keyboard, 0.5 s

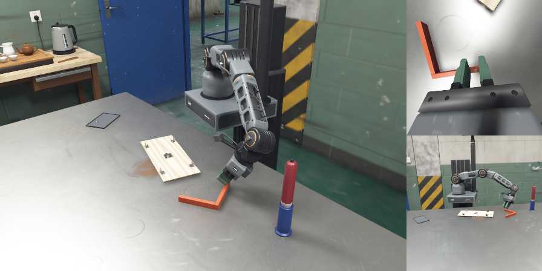R 60 668 973, -53 82 21, 36 0 93, 20. Base. Camera 1477, -1 47 88, 100 2 0

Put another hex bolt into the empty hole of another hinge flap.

> f4 w9 k13 e28 l17
